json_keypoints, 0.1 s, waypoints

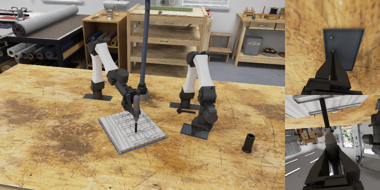R 417 42 144, 68 66 -30, -70 72 0, 31. L 344 344 15, 0 0 -100, -91 40 0, 2. Camera 1373 222 798, -86 -14 -49, -17 99 2
{"right": {"points": [334.9, -37.5, 179.8, 434.8, 23.9, 143.8, 399.4, 60.4, 143.8]}, "left": {"points": [343.8, 344.0, 135.0, 333.7, 348.7, 15.0, 354.1, 339.7, 15.0]}}

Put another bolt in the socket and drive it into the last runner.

{"right": {"points": [335.3, -37.2, 194.5, 433.7, 25.8, 158.7, 401.2, 59.2, 158.6]}, "left": {"points": [343.9, 344.0, 135.2, 333.9, 348.7, 15.2, 353.8, 340.0, 15.2]}}
